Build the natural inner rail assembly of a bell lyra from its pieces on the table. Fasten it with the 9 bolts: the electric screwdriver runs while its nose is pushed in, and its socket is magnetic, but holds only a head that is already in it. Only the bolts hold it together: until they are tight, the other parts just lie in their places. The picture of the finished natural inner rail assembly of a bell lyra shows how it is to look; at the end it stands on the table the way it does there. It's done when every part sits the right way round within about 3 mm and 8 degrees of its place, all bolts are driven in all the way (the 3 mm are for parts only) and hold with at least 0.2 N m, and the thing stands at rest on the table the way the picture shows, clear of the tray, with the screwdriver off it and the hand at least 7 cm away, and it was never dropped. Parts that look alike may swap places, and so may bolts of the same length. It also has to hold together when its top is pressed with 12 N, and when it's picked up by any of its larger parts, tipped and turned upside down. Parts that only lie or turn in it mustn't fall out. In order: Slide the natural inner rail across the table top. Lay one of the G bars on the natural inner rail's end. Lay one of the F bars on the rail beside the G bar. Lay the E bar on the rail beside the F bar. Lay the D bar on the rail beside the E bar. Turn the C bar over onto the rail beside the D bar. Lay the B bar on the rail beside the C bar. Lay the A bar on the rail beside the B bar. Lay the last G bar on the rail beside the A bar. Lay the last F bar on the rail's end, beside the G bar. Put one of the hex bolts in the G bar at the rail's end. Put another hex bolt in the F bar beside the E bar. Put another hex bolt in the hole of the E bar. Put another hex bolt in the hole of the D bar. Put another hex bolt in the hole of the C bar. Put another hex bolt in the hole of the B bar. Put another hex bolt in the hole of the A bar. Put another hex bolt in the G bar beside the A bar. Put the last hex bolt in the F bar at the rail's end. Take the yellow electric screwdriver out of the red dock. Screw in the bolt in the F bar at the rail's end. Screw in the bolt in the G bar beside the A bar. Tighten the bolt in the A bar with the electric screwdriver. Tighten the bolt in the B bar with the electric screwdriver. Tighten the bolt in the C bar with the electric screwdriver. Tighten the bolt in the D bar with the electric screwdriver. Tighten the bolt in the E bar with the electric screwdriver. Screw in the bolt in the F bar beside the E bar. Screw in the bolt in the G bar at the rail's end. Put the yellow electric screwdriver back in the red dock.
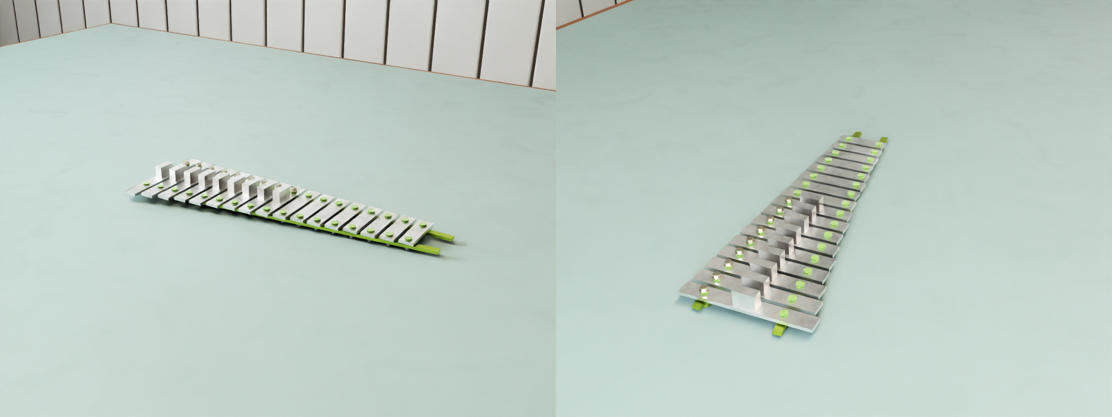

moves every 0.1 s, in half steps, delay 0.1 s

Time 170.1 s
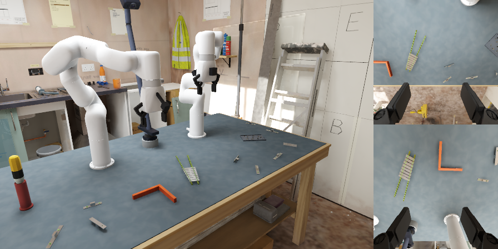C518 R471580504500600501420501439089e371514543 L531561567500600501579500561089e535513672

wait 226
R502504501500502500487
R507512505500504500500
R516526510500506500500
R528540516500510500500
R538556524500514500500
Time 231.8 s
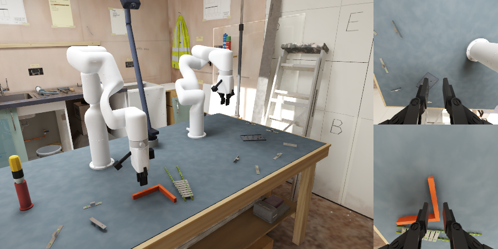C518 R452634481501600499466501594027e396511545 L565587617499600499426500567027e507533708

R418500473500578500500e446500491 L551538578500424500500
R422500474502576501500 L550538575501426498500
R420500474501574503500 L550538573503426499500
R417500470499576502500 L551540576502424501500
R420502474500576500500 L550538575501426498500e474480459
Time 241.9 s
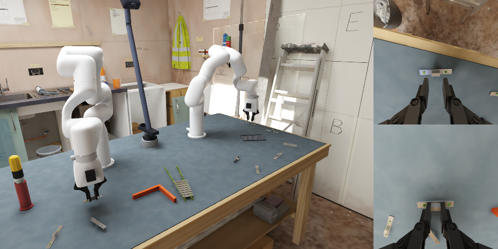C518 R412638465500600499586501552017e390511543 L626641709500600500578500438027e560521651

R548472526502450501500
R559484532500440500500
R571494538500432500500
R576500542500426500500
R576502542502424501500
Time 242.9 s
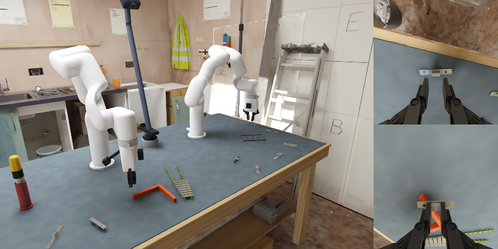C518 R450634486500600499472501596017e386511542 L626641709500600501578500438027e560521651

R577498540501426498500
R574500541501426498500
R575500540500426500500
R575500540500426500500
R579498541501424498500
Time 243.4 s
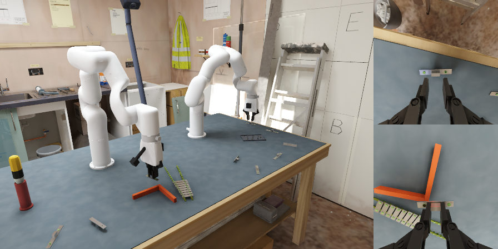C518 R472634497501600500415500553017e405512550 L626641709501600501578500438027e560521651

R573500539500428500500
R573502539500428500500e556516535
R568506537500434500500
R553514530501446498500
R539518520501460498500
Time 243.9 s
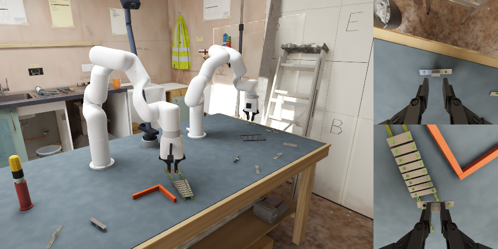C518 R490635507500600501400500492017e419516559 L626641709500600501578500438027e560521651

R525522513500476500500
R514520507500486500500
R502518501
R501510498
R500506500
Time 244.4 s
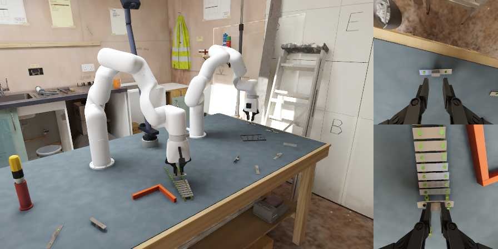C518 R494640509500600501402500480017e425518560 L626641709500600501578500438027e560521651

hold
hold
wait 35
R500504500
R500510500
R497514501
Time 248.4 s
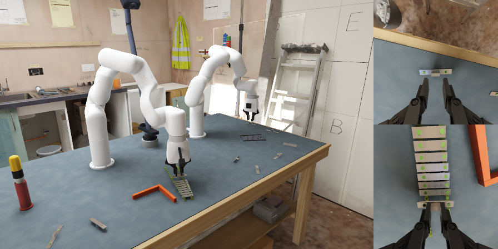C518 R494641509500600501402500480017e426519560 L626641709500600501578500438027e560521651

R497514501
R498514499
R501510498
R501508498
R502504501e504504508
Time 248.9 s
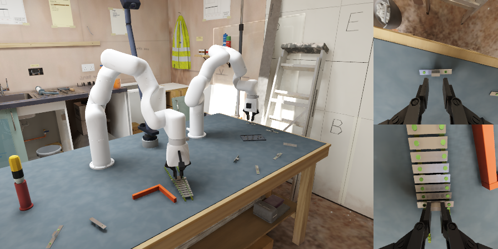C518 R494645509500600501402500480017e428520560 L626641709500600501578500438027e560521651

hold
hold
hold
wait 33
R500502500
R500504500
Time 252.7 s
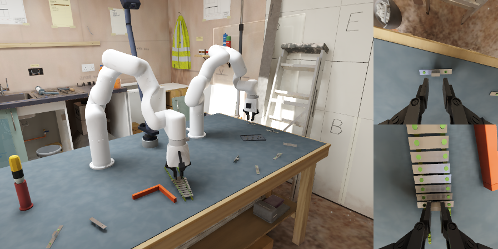C518 R494645509500600501402500480017e428521561 L626641709500600501578500438027e560521651

hold
R500502500501500498514
R500502500500500500507
R500502500500500500500
hold
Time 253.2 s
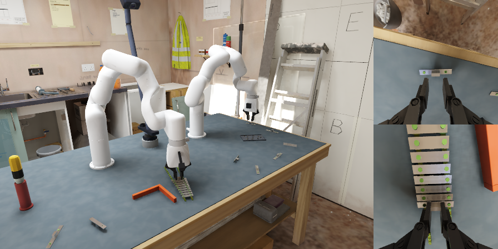C518 R494645509500600501402500480020e429521561 L626641709500600501578500438027e560521651

hold
R499500502
hold
hold
hold
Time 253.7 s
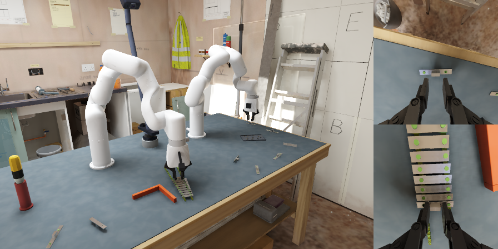C518 R494645509501600501402501480024e429521561 L626641709500600501578500438027e560521651

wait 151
L503502503
R500496500 L507508509
R500488500 L510518514
R501478498 L510524514500498500500
R494470494500504500500 L507524511
R487466489500512500500 L504518506
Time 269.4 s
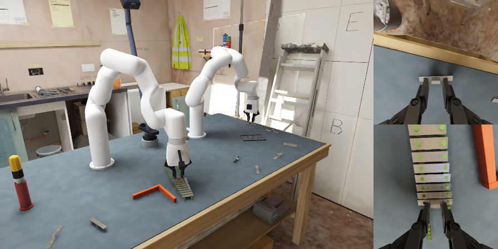C518 R494642509501600501402501480024e425519560 L628645712500600501579500438027e566524652

R475466476500524500500 L499512502500500500489
R462470463500536500500
R449478448500550500500e472488490
R435490438500560500500
R428498434500566500500
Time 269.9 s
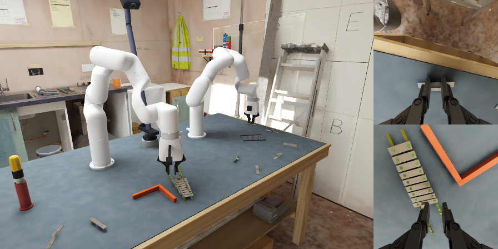C518 R483634499501600500401501514024e416515557 L628647712500600500579500438018e566525652

R426498429499570502500
R429500432502568501500e502502494
R427500431500568500500
R427500431499568502500
R426500427500570500500e527510495
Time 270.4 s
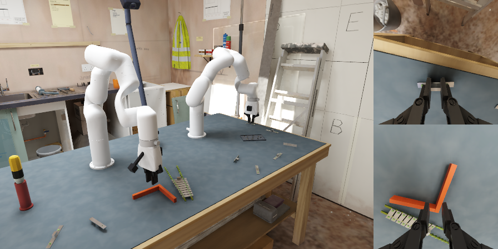C518 R463634480501600500430501572024e417515554 L628647712500600500579500438018e566525652

R426500429500570500500
R425500431500570500500
R428500434500568500500
R427500431499568502500e539522474
R423502430499568502500
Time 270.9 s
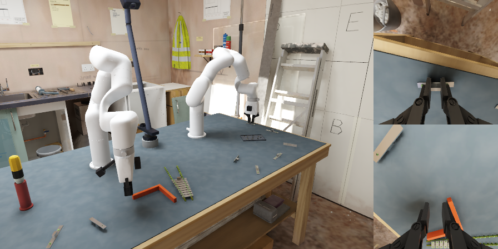C518 R442634461501600500491500600024e426519548 L628647712500600501579500438018e566525652

R425502431498568499500e538528458
R427502431498566499500
R441508440500558500500
R451512453500546500500
R463516468500534500500
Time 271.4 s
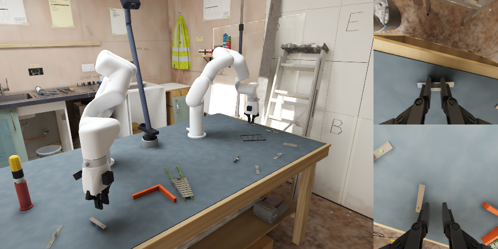C518 R423636443500600500550500587024e434527536 L628647712500600501579500438018e566525652

R476516479498522499500
R489518490498510499500
R495512496e510510495
R500506500500500500500
R500500500
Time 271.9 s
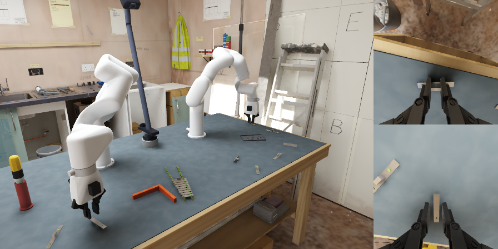C518 R418640439500600500561500579024e436531532 L628647712500600500579500438018e566525652

hold
hold
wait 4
L500496500500500500491
L500488500500500500491
L501478498500500500491
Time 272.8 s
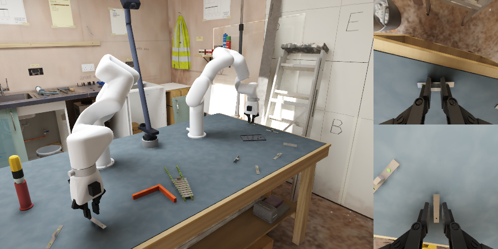C518 R418640439500600499561500579024e436531532 L628646712500600500579500438018e566525652

L497466497500502500500
L491460490500510500500
L483458477500520500500
L472466458499532502500
L461476443499544502500
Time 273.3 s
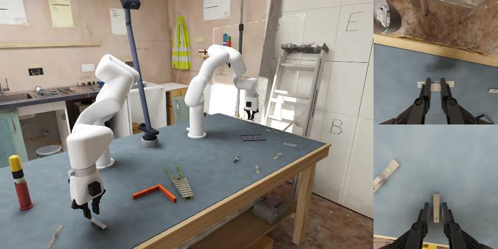C518 R418640439500600499561500579024e436531532 L625636708501600500571500430017e554517653

L452488432499554502500
L446494419500562500500
L442500413500566500500
L440502413500566500500
L441502415499566502500
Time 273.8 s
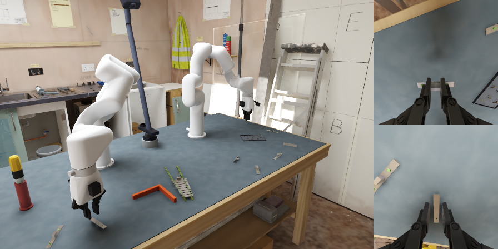C518 R418640439500600499561500579024e436531532 L611634687501600500523500403017e527511665

L443502416499566502500
L441502415499568502500
L442500418500566500500
L443498416500566500500
L443498416499566502500
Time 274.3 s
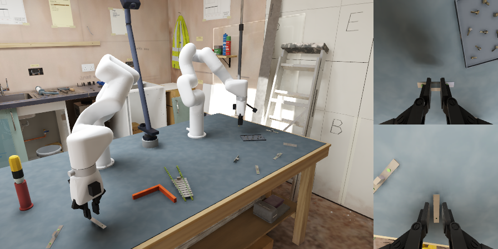C518 R418640439500600500561500579024e436531532 L595634664501600500459501409017e507514676

L444500414499566502500
L442500413499566502500e470526549
L442500413499566502500
L442500413497566501500
L442500413497566501500
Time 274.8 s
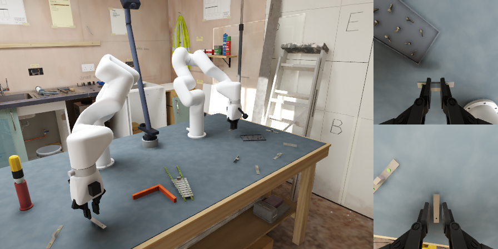C518 R418640439500600500561500579024e436531532 L579634640501600500413501451017e500521688

L442500413499568502500
L442500413499568502500
L443500416497566501500
L441500415499566504500
L442500413499566502500
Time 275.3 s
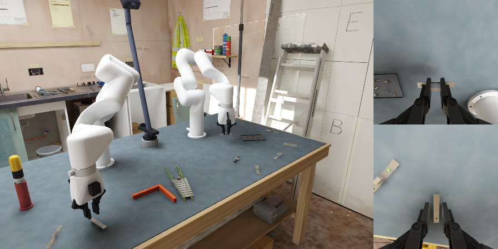C518 R418640439500600500561500579024e436531532 L563634616500600500401500514017e514520692

L442500411497566501500
L444500412497566503500
L443498410499566502500
L442500411499566502500
L442502411499568502500
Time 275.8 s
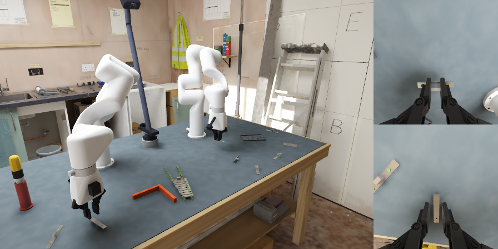C518 R418640439500600499561500579024e436531532 L546634593500600501429499570017e529513675

L443500410497566501500
L443498410497566501500
L444498412499566502500
L444498414499564502500
L442500413497566501500
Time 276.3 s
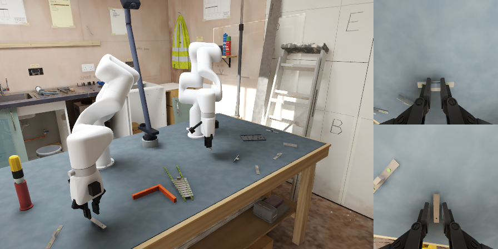C518 R418640439500600499561500579024e436530532 L530634569499600501487499599017e526510650

L443502416498566499500
L442500413500566500500
L441498409499566502500
L444500412497566501500
L444502414498568499500e459528436
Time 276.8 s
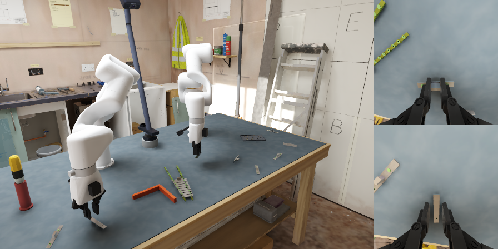C518 R418640439500600499561500579024e436530532 L514634545499600501548499588017e515515630

L443500416498566499500
L442500413500566500500
L447502417500562500500
L450508427499556502500
L460512439497546501500
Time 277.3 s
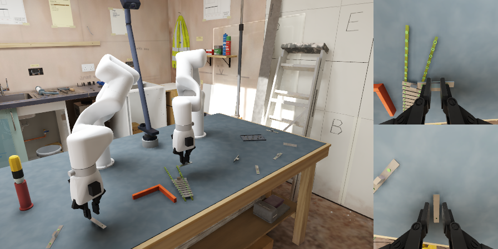C518 R418640439500600499561500579024e436530532 L498634522500600502590499543017e507525614

L471518456498534499500
L484522473500520500500
L492522487500510500500
L498516495
L499508497
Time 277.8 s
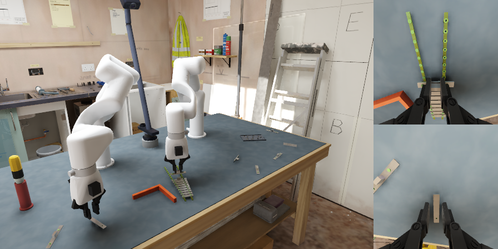C518 R418640439500600499561500579024e436531532 L492640513500600501598499520017e506531607

hold
hold
hold
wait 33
L500502500
L500506500e494502500
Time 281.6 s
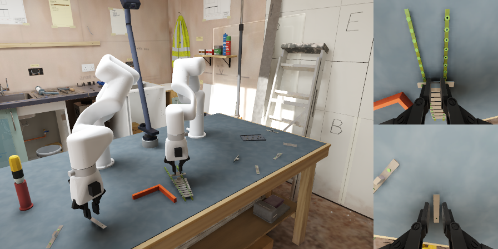C518 R418640439500600499561500579024e436531532 L492640513500600501598499521017e506531607

L500510500
L497514501
L497516501
L497516501
L500510500
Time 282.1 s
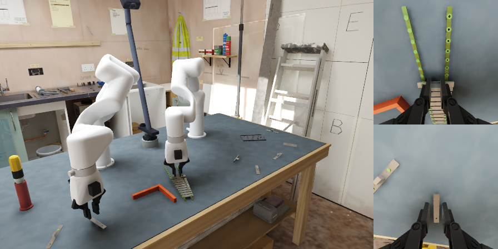C518 R418640439500600499561500579024e436531532 L492644513500600501598499520017e504532605

L500504500
hold
L500500500
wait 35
L500502500
hold
L500500500500500500514
L500500500500500500507
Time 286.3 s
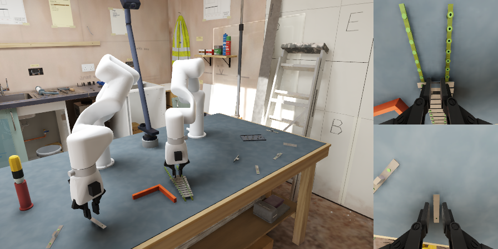C518 R418640439500600499561500579024e436531532 L492645513500600501598500521017e504533605

hold
hold
hold
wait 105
L500496500
L500492500
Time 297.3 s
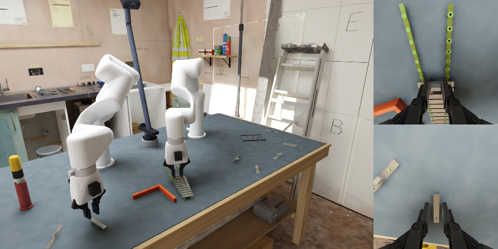C518 R418640439500600499561500579024e436531532 L492645513500600501598499520024e504533605

L500482500
L503474503500498500500
L513466507500488500500
L523466513500478500503
L539472520500464500500
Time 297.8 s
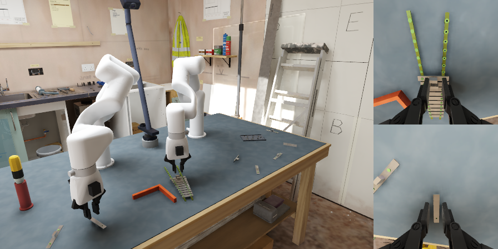C518 R418640439500600500561500579024e436531532 L495637515500600501596500529025e506529609

L552480527500450500500
L568490535500436500500e509476529
L573496539500428500500
L580502544502424501500
L580500544500424500500
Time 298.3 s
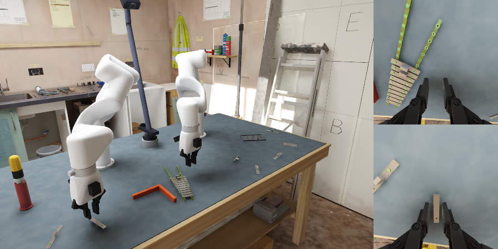C518 R418640439500600500561500579024e436531532 L513635524499600501561500579027e510522617

L578500543500428500500
L576500542500428500500e511486523
L581500542500424500500
L579500541500424500500
L581500542500426500500
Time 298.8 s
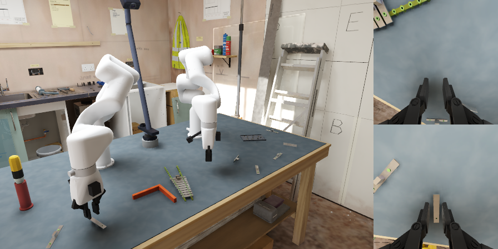C518 R418640439500600500561500579024e436531532 L535635536499600500494500600027e514518623

L583500542500424500500
L581500542502424501500
L578500538502426501500e508496507
L579502541500426500500
L580502544501426498500
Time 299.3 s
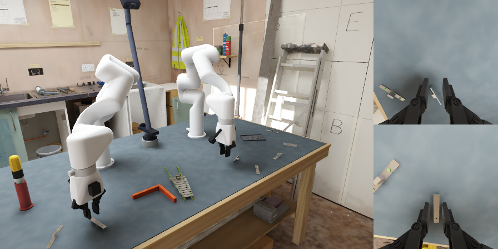C518 R418640439500600500561500579024e436531532 L557635547499600499429499570027e518516627

L581500542501426498500
L577500540500426500500e506502496
L580500544500426500500
L576500542500426500500
L578498543500426500500
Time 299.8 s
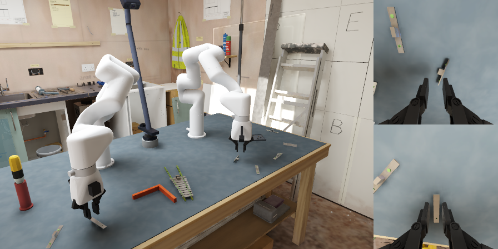C518 R418640439500600499561500579024e436531532 L579635559499600499400499505027e520516626

L579498541500426500500e504510478
L581498542500424500500
L578500543500426500500
L580500544501428498500
L581502542500426500500
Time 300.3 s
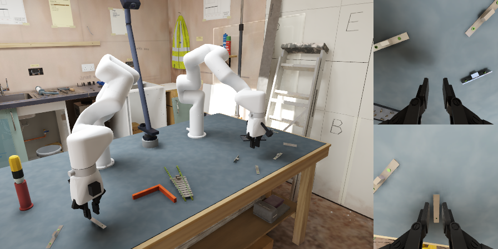C518 R418640439500600499561500579024e436531532 L601635571500600499422500438027e523520618

L579500539500426500500e517528457
L581500542500424500500
L578500538500426500500
L582498544500424500500
L575500540500428500500
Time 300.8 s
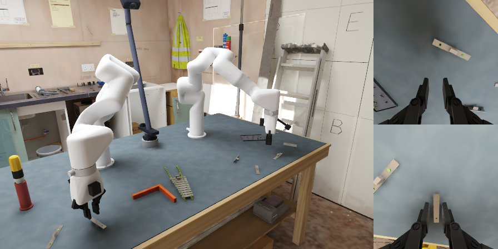C518 R418640439500600499561500579024e436531532 L623635582500600499483500401027e531528608

L577500540500428500500e539538467
L576500542500426500500
L578500543501426498500
L582500544501424498500
L573502539500430500500
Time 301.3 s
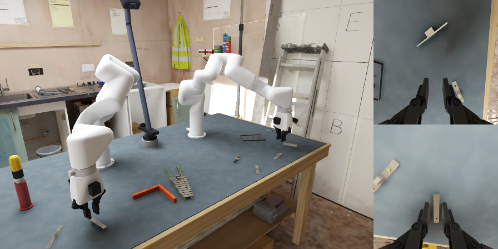C518 R418640439500600499561500579024e436531532 L645635594501600501552500415027e544539601

L568508537498436499500
L559514532498444499500e548540496
L541518523500460500500
L527518514500474500500
L516520508501486498500
